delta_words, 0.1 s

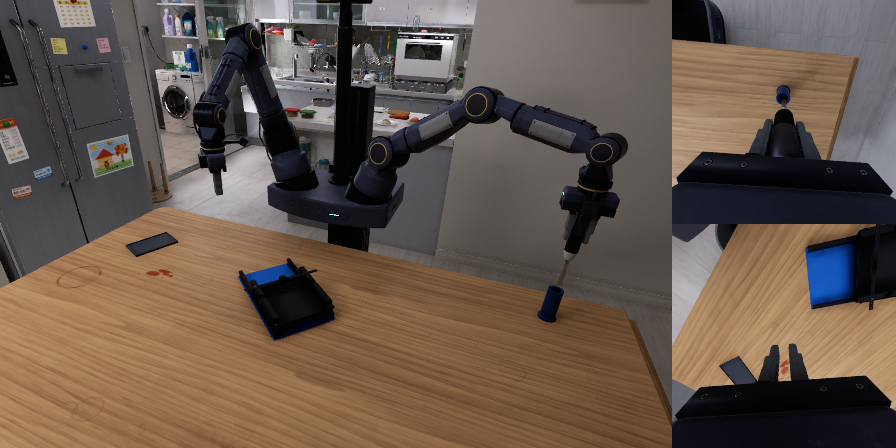R -346 462 1108, 0 100 0, 40 -1 -92, 13. L 614 461 859, 0 100 0, 93 0 -38, 32. Base. Camera 723, 1 46 89, 100 -3 0

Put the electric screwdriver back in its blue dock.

R right 0 tipaway 0 L left 1 down 13 away 1 tipaway 0 close 10 B500500500
